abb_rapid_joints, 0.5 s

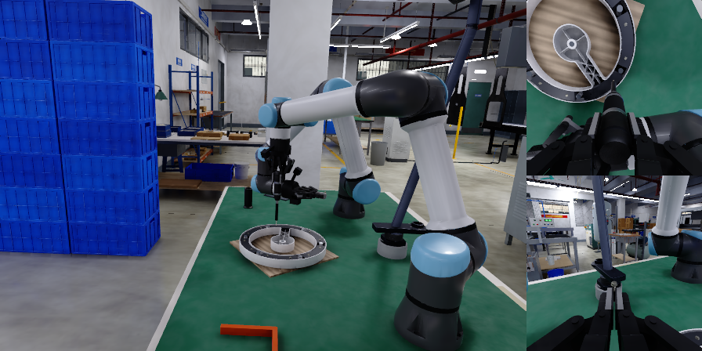R joints 6 21 116 47 54 0, 255 -122 175, -87 50 0, 50 87 0, 2. L joints 45 22 80 101 90 -85, 418 -127 241, 0 0 -100, 77 -64 0, 29. Camera 462 1150 542, 1 -97 -23, -100 -2 3
T_ROB_R: MoveAbsJ [6.2,21.0,115.6,46.7,54.0,0.3], vmax, fine, tool0;
T_ROB_R: g_MoveTo 1.9;
T_ROB_L: MoveAbsJ [45.0,21.6,79.8,101.3,90.0,-84.6], vmax, fine, tool0;
T_ROB_L: g_MoveTo 29.1;

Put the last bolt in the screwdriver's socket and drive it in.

T_ROB_R: g_MoveTo 0.0;
T_ROB_L: MoveAbsJ [45.0,21.7,80.6,102.2,90.0,-84.7], vmax, fine, tool0;
T_ROB_L: g_MoveTo 0.1;
